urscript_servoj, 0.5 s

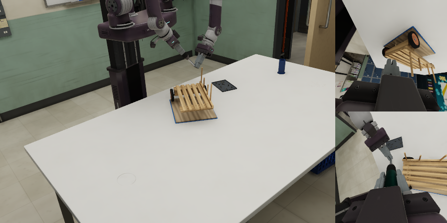R joints -8 -8 77 104 104 38 -147, 293 -21 288, 14 63 -76, 83 -50 -26, 31. L joints 8 49 41 93 71 39 -5, 318 92 168, -16 -62 -76, 97 -25 0, 2. Torso joints 881. Base. Camera 1249 -1344 794, -56 69 -47, 80 60 -8
servoj([-0.1314, -0.1384, 1.3514, 1.8222, 1.8068, 0.6690, -2.5669]) # right
rq_move(170) # right
servoj([0.1381, 0.8592, 0.7231, 1.6203, 1.2418, 0.6835, -0.0900]) # left
rq_move(250) # left
set_torso([0.881])
set_base([0.000, 0.000, 0.0000])

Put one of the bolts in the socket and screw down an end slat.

servoj([-0.1352, -0.1132, 1.3227, 1.8446, 1.8397, 0.6691, -2.4522]) # right
rq_move(198) # right
servoj([0.1370, 0.8615, 0.7234, 1.6180, 1.2421, 0.6864, -0.0900]) # left
rq_move(245) # left
set_base([0.000, 0.000, -0.0002])
